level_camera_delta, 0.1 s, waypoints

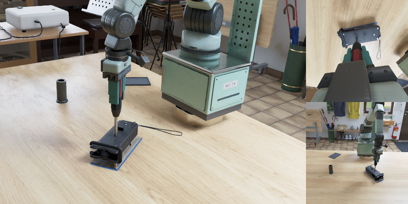R -82 455 1047, 0 100 1, 33 -1 95, 30. Camera 1405, 2 40 91, 100 -6 0

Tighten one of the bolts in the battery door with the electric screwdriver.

R500496500500499501470
